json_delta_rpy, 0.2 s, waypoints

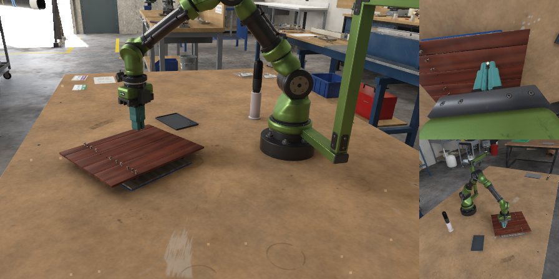R 450 -99 75, 0 0 -100, -78 -63 0, 6. Camera 472 911 459, -22 -89 -40, -97 23 2

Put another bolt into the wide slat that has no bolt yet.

{"arm": {"position": {"x": 57.9, "y": 78.1, "z": -2.1}, "rotation": {"roll": -9.7, "pitch": -7.9, "yaw": 28.5}, "grip": 0.00}}
